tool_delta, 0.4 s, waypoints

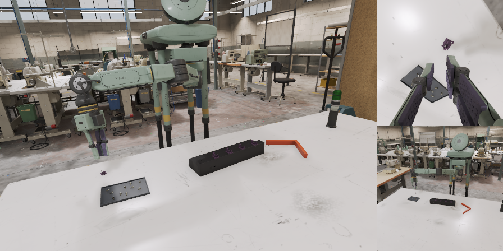R -340 336 687, 13 98 -17, 39 11 92, 20. Base. Camera 429, -2 34 94, 100 6 0

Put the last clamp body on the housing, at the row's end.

R488494506494522554500
